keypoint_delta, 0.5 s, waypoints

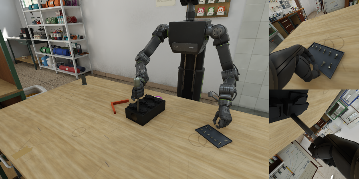R -42 390 754, -77 10 -63, 64 16 -75, 0, tips 31 55 86, 16 28 62, 4 26 63, -7 23 60, -18 22 59. L 404 551 684, -34 94 2, 5 0 100, 4, tips 15 -28 90, 15 -52 91, 5 -37 62, -8 -34 56, -18 -33 50. Base. Camera 577, -2 42 91, 100 5 0

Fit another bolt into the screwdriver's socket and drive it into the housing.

R500500500500500500500500500t498503498i502509483m500512483r498514482l499510479 L481523502498500500501500491t501500500i499501500m500500500r500500500l500500500 B500500500
